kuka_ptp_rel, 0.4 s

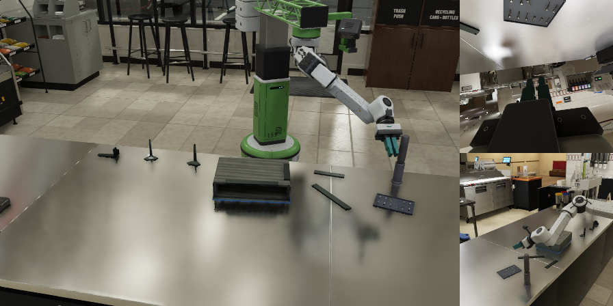R joints 26 101 -127 88 33 -56 -66, 1084 26 206, 81 -23 -53, 27 96 0, 11. Torso joints 371. Base. Camera 2322 -1020 965, -85 26 -45, 30 95 -1

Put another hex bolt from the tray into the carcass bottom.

PTP_REL {A1 0.48, A2 -4.72, A3 1.77, A4 -1.84, A5 -3.51, A6 -1.24, A7 -1.22}
SET_torso({t1 3.9})
